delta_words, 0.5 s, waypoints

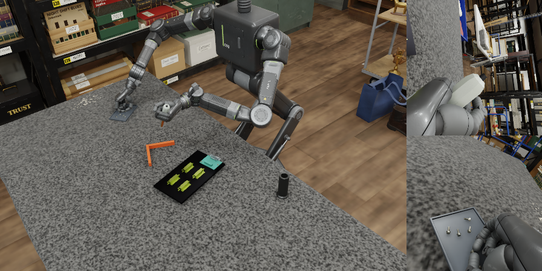R -477 1158 1718, 7 98 -20, -94 -1 -34, 0, tips 18 38 105, 19 56 107, 7 43 74, -10 40 66, -22 39 59. L -268 897 1354, -95 -30 -10, 4 -42 91, 0, tips 35 -64 102, 20 -39 66, 6 -38 66, -9 -34 62, -22 -32 59. Base. Camera 1155, -3 61 79, 100 5 0

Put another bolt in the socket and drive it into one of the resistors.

R right 2 down 1 away 2 tipaway 0t501510495i502490495m500500497r500500497l501500498 L left 1 tipaway 0t500499500i501491493m500491493r499493493l499491489 B500500500
